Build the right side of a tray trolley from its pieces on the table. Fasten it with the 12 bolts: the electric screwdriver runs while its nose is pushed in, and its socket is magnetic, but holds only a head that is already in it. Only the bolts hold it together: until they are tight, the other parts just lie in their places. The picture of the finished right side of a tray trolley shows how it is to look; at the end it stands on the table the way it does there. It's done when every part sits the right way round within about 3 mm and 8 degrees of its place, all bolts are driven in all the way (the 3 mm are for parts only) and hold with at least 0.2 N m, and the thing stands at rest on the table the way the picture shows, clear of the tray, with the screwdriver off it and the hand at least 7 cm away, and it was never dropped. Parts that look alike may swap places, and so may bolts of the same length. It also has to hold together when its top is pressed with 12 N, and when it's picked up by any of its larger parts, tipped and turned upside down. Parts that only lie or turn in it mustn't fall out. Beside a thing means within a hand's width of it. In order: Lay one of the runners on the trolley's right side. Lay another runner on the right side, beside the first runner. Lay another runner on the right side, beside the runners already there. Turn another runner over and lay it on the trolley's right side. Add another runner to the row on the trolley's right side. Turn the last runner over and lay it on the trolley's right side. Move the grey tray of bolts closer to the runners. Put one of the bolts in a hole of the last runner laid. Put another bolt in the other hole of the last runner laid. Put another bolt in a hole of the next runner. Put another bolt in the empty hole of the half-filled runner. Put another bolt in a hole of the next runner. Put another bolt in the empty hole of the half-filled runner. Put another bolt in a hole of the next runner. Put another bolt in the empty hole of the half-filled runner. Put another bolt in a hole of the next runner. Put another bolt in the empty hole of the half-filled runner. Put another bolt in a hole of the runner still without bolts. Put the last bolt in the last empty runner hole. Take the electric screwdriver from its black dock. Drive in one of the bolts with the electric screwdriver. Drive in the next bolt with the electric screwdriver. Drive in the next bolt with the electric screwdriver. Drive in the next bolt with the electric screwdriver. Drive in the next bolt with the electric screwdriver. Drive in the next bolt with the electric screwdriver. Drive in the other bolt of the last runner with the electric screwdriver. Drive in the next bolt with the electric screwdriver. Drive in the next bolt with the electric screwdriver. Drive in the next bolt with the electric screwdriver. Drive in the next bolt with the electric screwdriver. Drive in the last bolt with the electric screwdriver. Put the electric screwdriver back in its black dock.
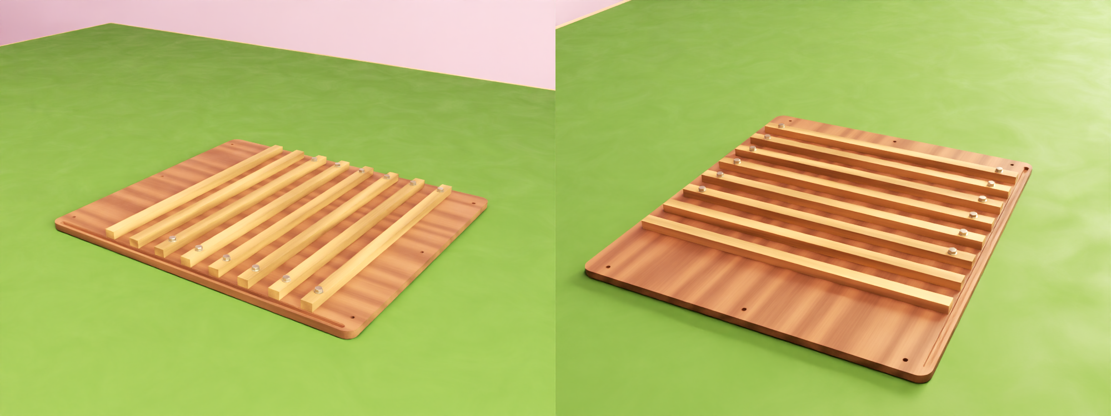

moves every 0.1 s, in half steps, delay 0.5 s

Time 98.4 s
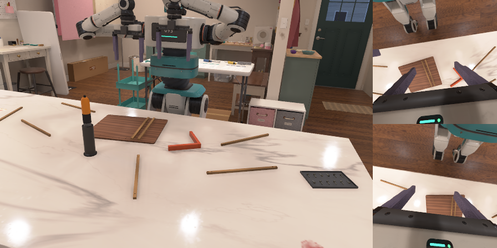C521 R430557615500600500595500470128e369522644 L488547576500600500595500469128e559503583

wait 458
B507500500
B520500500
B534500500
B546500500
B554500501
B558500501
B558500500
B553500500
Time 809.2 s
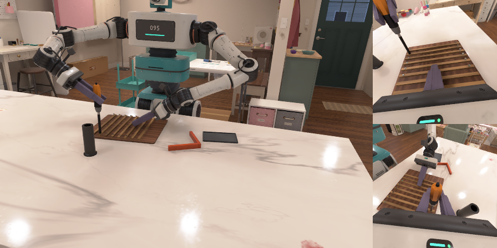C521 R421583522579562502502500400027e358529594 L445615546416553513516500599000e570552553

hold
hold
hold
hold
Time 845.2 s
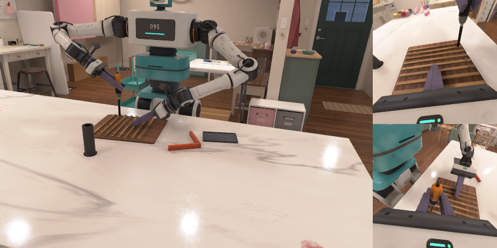C521 R429583578579562502502500400027e337525638 L445615546416553513516500599000e569551554

R500508500
hold
hold
hold
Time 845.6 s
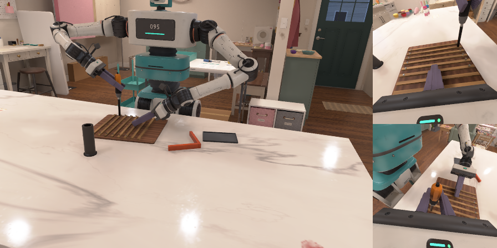C521 R429583578579562502503500400027e337525638 L445615546416553513516500599000e569551554

hold
hold
hold
hold
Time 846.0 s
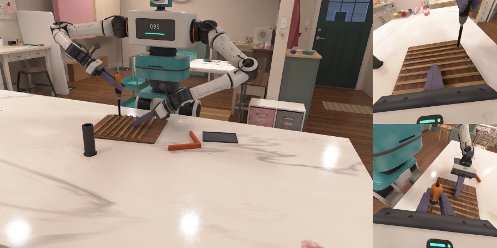C521 R429583578579562502502500400027e337525639 L445615546416553513516500599000e569551554

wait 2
R500504500
R500496500
R500488500
R502484499
R510480499
R523486495
R531494492e504496473
R532500494
R522500497
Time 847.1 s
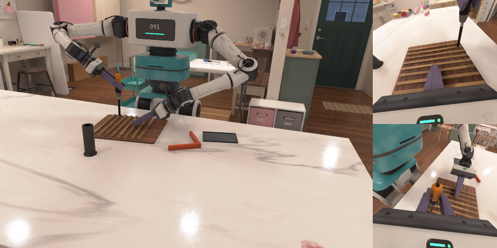C521 R429582578579562502502500400027e337525639 L445615545416553513516500599000e569551554

R510500499
R501500497
hold
hold
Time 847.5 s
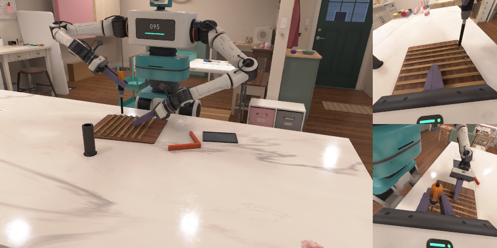C521 R434579577579562502502500400027e338524634 L445615545416553513516500599000e569551554

hold
hold
hold
hold
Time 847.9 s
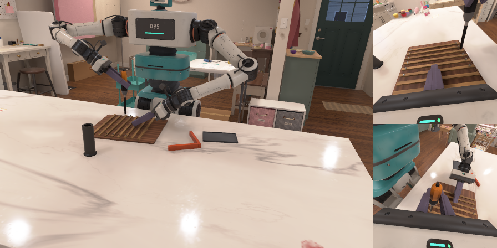C521 R437580577579562502502500400027e338525633 L445615545416553513516500599000e569551554

hold
hold
hold
hold
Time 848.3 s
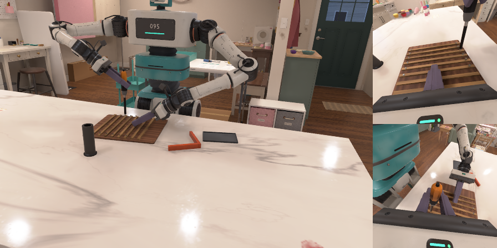C521 R437580576579562502502500400027e338525633 L445615545416553513516500599000e569551554

hold
hold
hold
hold
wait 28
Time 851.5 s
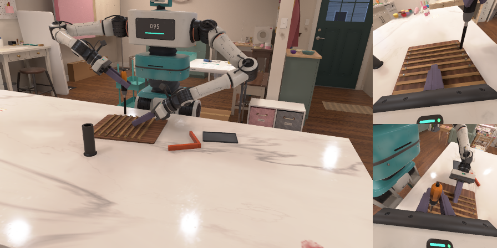C521 R437580576579562502502500400027e338525633 L445615545416553513516500599000e569551554

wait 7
R498502501
R498506501
R498506501
R498504501
R498504501
R500506500
R500508500
R500510500
R500510500
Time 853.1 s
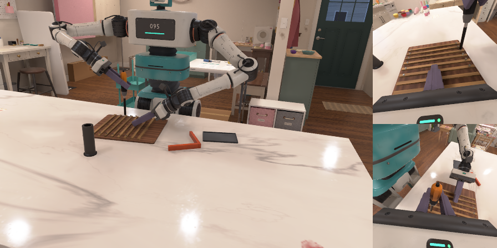C521 R436581577579562502502500400027e338525633 L445615545416553513516500599000e569551554

R500512500
R500512500
R500510500
hold
